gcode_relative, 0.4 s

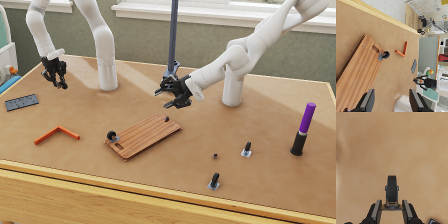R 234 -514 106, 0 16 -99, 93 -36 -6, 33. L 470 75 238, 0 -81 -59, 0 -59 81, 54. Camera 1430 303 868, -80 -18 -57, -22 98 0

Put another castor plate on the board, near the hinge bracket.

T1 G91 G1 X39.3 Y79.7 Z9.5 A4.4 B-0.5 C1.6 S18.1
